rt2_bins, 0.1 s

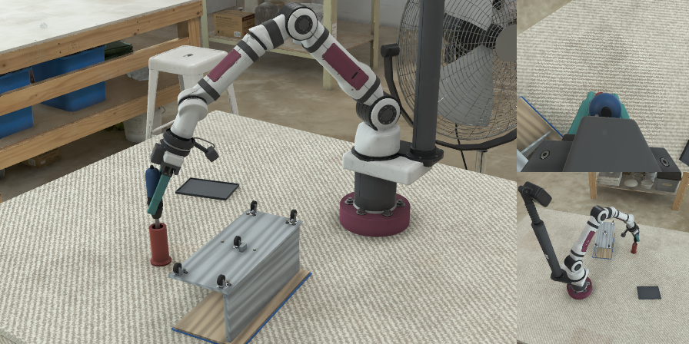R 446 -301 145, 30 -29 -91, -69 -72 0, 32. Camera 1475 824 887, -71 -57 -41, -61 79 -3

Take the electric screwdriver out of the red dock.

0 127 128 140 128 128 128 254
